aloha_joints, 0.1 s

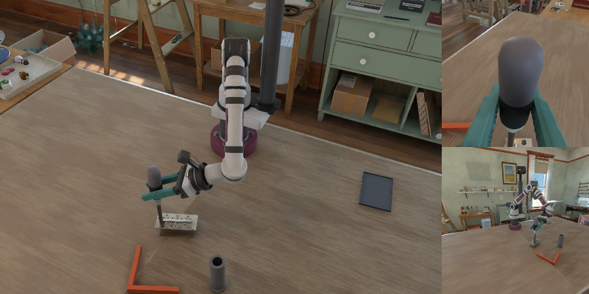R joints -25 42 98 -95 87 -66, 460 -28 950, 31 -85 -43, -94 -34 -1, 34. Camera 989 458 1718, -66 -34 -67, -45 89 -1
[-0.434, 0.738, 1.719, -1.666, 1.527, -1.155, 0.43]

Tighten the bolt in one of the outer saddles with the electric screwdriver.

[-0.433, 0.744, 1.720, -1.665, 1.521, -1.147, 0.00]
